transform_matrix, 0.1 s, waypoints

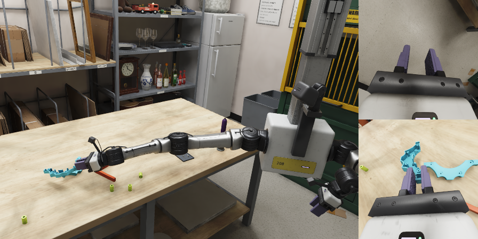R 398 -1003 104, 17 -93 -32, -98 -17 0, 15. L 424 23 102, -8 -42 -91, -99 16 1, 36. Base. Camera 1425 -402 834, -91 -14 -39, -18 98 7
right matrix: 0.054 -0.985 0.165 0.398 -0.311 -0.174 -0.934 -1.003 0.949 -0.001 -0.315 0.104; gripper: 0.015
left matrix: -0.139 -0.987 -0.077 0.424 -0.896 0.158 -0.415 0.023 0.422 0.011 -0.906 0.102; gripper: 0.036
base: 0.000 0.000 0.000

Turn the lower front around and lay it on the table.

right matrix: 0.054 -0.984 0.169 0.401 -0.307 -0.178 -0.935 -1.003 0.950 -0.001 -0.311 0.110; gripper: 0.000
left matrix: -0.144 -0.986 -0.080 0.424 -0.895 0.164 -0.415 0.024 0.422 0.012 -0.906 0.102
